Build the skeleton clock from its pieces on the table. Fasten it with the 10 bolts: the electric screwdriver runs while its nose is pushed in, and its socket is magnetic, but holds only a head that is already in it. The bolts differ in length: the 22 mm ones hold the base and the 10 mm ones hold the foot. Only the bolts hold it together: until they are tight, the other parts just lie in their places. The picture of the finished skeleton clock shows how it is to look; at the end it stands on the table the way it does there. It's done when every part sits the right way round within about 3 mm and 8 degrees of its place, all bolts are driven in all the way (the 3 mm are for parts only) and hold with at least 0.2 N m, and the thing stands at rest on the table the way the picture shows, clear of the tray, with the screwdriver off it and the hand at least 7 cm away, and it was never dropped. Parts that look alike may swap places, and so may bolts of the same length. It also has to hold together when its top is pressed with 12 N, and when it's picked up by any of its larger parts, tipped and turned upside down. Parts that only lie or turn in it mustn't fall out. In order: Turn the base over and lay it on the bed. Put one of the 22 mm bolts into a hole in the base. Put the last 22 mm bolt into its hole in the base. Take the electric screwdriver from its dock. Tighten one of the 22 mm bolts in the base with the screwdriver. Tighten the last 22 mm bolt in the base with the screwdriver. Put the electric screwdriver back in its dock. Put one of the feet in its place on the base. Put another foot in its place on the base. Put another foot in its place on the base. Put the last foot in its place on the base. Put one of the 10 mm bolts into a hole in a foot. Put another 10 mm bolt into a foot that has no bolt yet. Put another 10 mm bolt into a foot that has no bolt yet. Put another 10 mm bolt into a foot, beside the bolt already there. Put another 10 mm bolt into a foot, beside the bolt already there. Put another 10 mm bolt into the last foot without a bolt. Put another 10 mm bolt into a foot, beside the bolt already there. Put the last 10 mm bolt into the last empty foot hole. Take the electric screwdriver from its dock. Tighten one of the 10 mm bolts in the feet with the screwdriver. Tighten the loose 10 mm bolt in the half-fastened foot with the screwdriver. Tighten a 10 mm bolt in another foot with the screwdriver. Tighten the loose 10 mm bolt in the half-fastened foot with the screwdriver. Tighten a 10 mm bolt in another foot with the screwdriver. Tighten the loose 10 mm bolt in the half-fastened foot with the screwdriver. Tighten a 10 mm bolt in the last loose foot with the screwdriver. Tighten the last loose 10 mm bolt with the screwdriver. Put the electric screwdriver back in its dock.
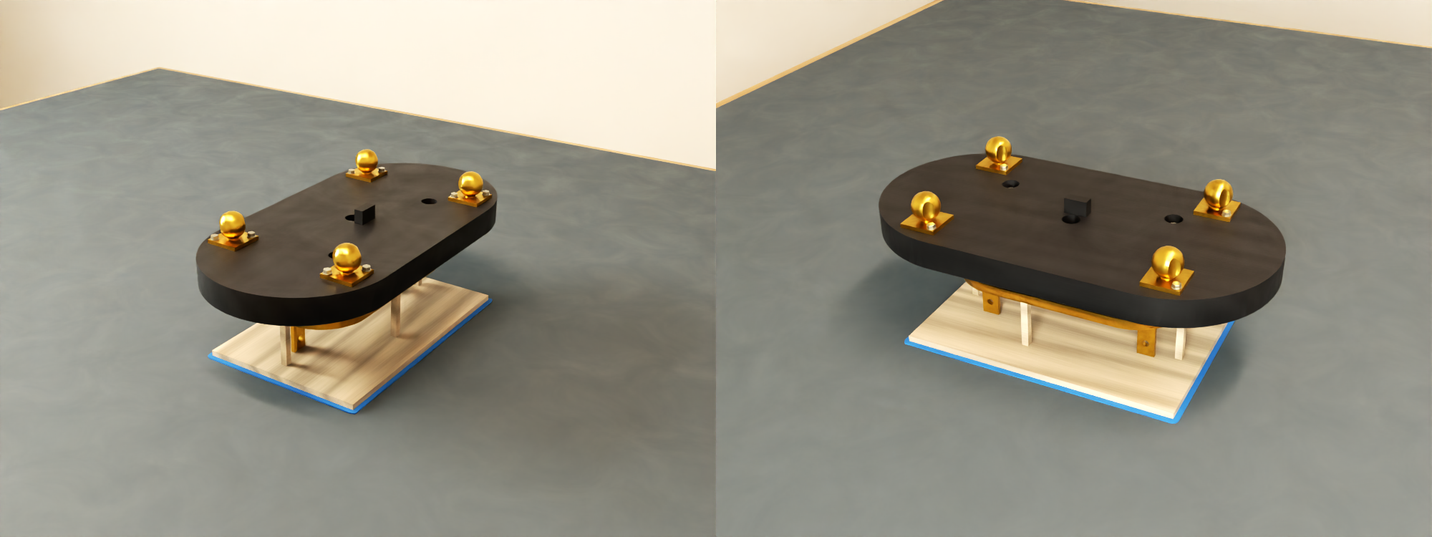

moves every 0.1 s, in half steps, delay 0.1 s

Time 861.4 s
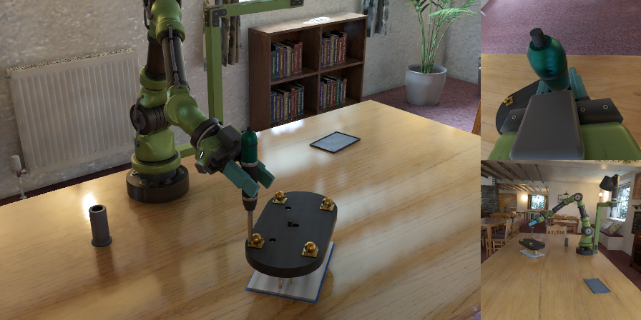C524 R509619481568547444436501423035e456552578

R498502490508500498500
R498500490508500498500
R498500490508500498500
R498502490508500498500
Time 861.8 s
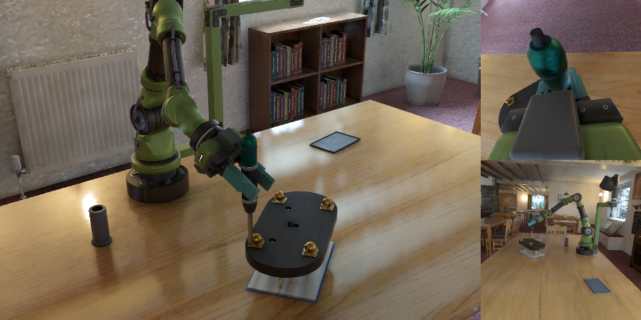C524 R509620479569549447436506423035e458553576

R498504492508500498500
R498502490508500498500
R498500490508502500500
R498502490508502500500
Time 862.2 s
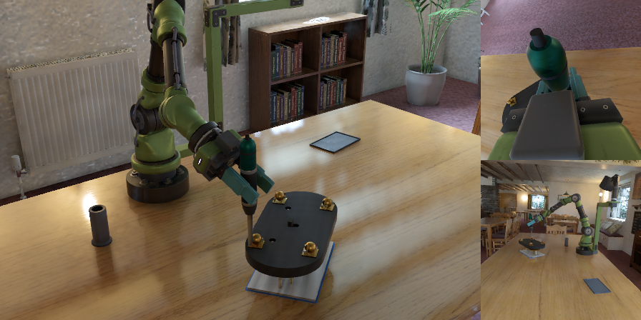C524 R508620477569552450436511424035e459554574

R498502492506500499500
R499502496
R500502502
R502502508494500501500
